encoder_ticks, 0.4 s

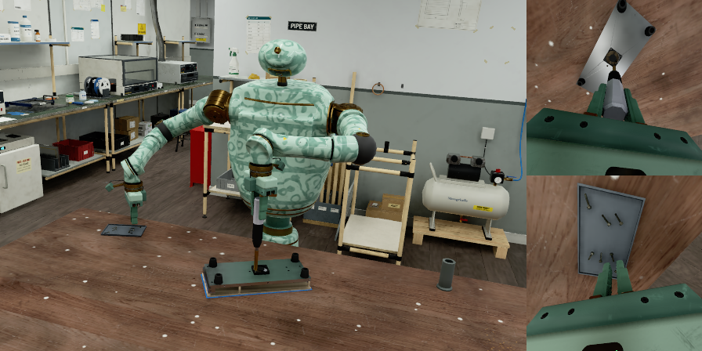R joints -32 59 17 110 85 -91 -96, 262 -494 798, 0 0 -100, -75 -66 0, 10. L joints 91 21 -86 92 121 -112 68, 484 66 998, 1 0 -100, 63 78 1, 29. Torso joints 349. Base. Camera 1757 454 1515, -92 -27 -29, -30 95 5
1684,2716,2239,3302,3010,1010,960,10,3079,2288,1065,3095,3425,772,2827,29,349,0,0,2048

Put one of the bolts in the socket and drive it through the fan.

1684,2716,2239,3302,3011,1010,960,10,3080,2282,1065,3084,3428,771,2822,19,349,0,0,2048
